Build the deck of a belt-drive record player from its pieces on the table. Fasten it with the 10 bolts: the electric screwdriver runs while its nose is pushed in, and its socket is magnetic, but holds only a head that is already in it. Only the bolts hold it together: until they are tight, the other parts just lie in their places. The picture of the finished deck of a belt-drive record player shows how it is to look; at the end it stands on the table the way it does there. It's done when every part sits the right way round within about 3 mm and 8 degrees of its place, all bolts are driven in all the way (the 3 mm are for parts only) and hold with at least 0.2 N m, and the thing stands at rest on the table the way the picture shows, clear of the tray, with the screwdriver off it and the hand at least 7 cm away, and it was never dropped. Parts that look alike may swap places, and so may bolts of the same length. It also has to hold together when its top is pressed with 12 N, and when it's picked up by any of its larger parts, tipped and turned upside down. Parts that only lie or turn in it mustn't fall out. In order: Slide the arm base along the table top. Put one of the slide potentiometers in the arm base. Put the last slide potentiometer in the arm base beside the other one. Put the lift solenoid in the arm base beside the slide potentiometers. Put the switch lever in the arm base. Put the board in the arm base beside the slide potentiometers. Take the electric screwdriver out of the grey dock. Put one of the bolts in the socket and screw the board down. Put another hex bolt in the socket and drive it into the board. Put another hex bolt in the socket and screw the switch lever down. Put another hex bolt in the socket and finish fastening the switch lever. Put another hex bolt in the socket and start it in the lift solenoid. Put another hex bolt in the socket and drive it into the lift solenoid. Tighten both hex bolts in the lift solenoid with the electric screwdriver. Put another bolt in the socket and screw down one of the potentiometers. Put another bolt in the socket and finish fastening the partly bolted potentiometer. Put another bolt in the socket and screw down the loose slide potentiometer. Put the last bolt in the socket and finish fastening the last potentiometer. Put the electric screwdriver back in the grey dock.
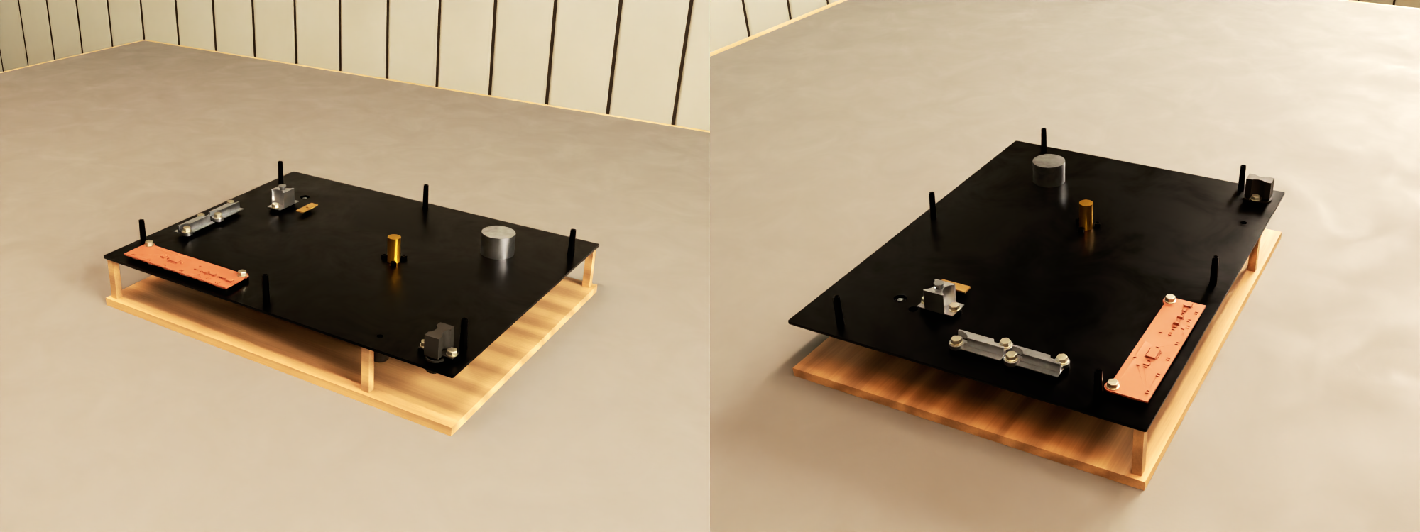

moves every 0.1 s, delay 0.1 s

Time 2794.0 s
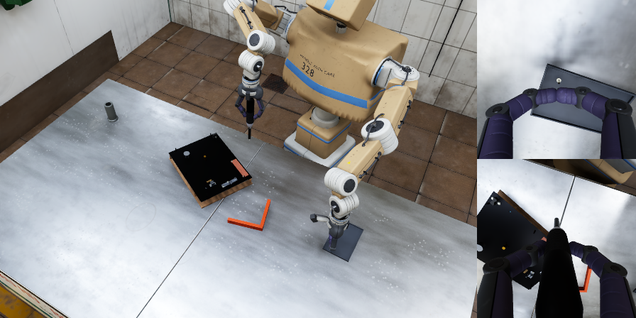C548 R513759539501600498596498472022t500481646i500520646e504675593 L580805429500600501518499598000t500506629i500495630e611720472

hold
hold
hold
hold
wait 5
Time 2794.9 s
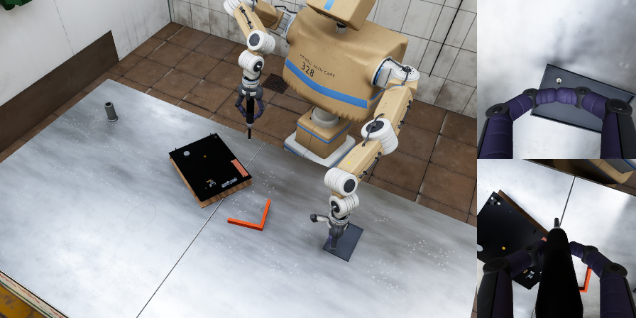C548 R513759539501600498596498472022t500481646i500520646e504675593 L580805429500600501518499598000t500506629i500495630e611720472

hold
hold
hold
hold
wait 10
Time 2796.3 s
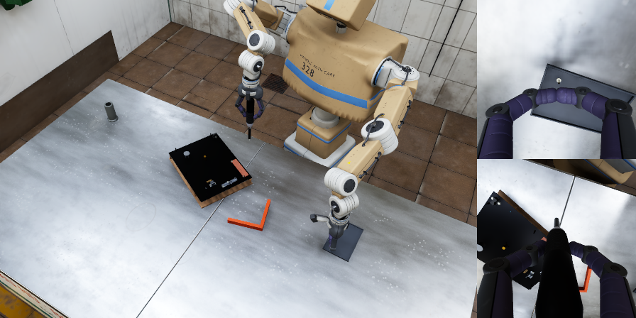C548 R513759539501600498596498472022t500481646i500520646e504675593 L580805429500600501518499598000t500506629i500495630e611720472

hold
hold
hold
hold
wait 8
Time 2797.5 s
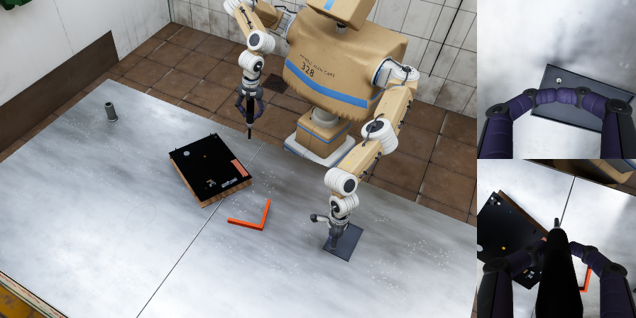C548 R513759539501600498596498472022t500481646i500520646e504675593 L580805429500600501518499598000t500506629i500495630e611720472

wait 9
Ri500460476
hold
hold
hold
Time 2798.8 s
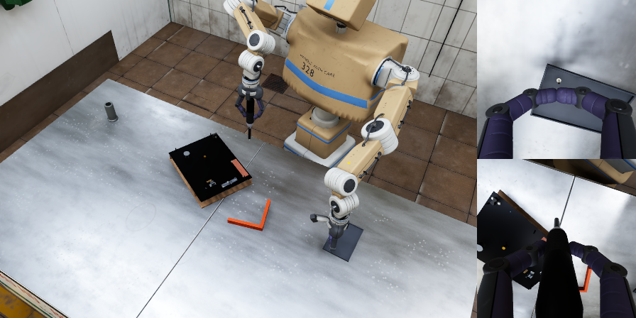C548 R513759539501600498596498472022t500481646i500520646e504675593 L580805429500600501518499598000t500506629i500495630e611720472

hold
hold
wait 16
L501499504
L498504505
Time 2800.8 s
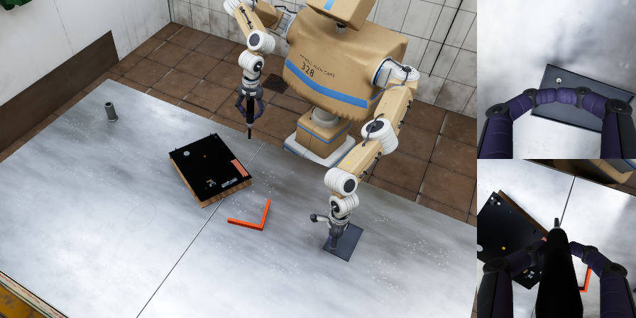C548 R513759539501600498596498472022t500481646i500520646e504675593 L580805429500600501518499598000t500506629i500495630e611720472

L496508506
L497510506
L498510506
L500508504
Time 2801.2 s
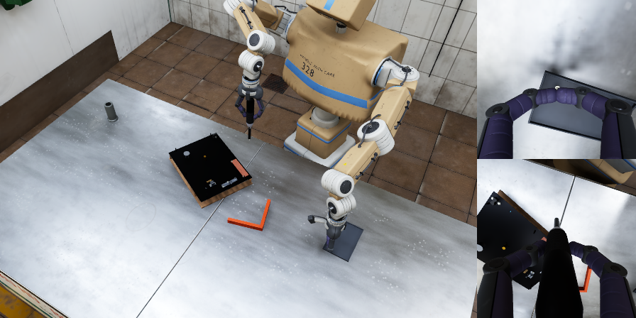C548 R513759539501600498596498472022t500481646i500520646e504675593 L579810430500600501518499598000t500506629i500495630e608724474

L501506504
hold
hold
hold
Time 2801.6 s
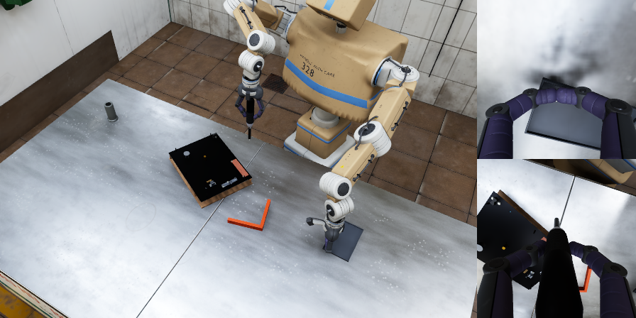C548 R513759539501600498596498472022t500481646i500520646e504675593 L578812430500600501518499598000t500506629i500495630e607725474

hold
hold
hold
hold
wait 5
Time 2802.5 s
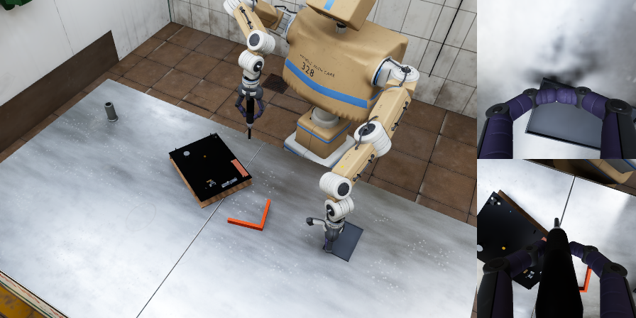C548 R513759539501600498596498472022t500481646i500520646e504675593 L578812430500600501518499598000t500506629i500495630e607725474

hold
hold
L502498503
L504499503
L506499503
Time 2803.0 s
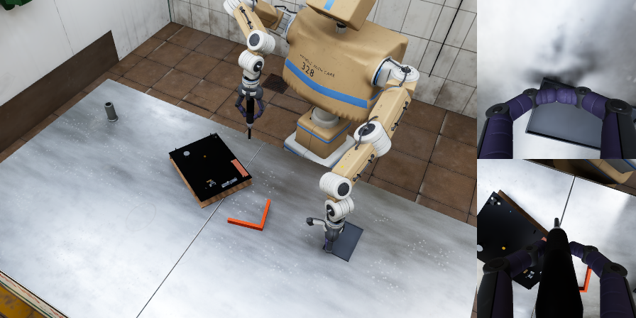C548 R513759539501600498596498472022t500481646i500520646e504675593 L579812430500600501518499598000t500506629i500495630e607725474

L507498503
L507497502
L507497502
L507497502
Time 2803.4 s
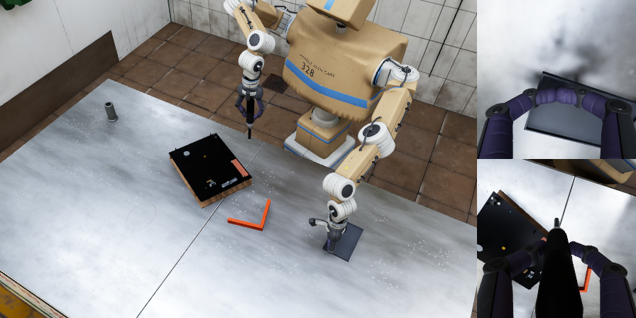C548 R513759539501600498596498472022t500481646i500520646e504675593 L581812429500600500518500598000t500506629i500495630e610725472

L506497503
L505495503i500508496
L505490503t500498498i500505497
L507485503t500503500i500498499
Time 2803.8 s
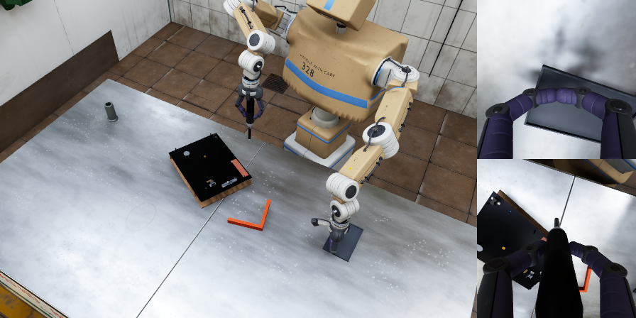C548 R513759539501600498596498472022t500481646i500520646e504675593 L583811429500600500518500598000t500507629i500495630e613723470

L508485503t500508501i500491500
L509487502
L507492502500501500500
Lt500502500
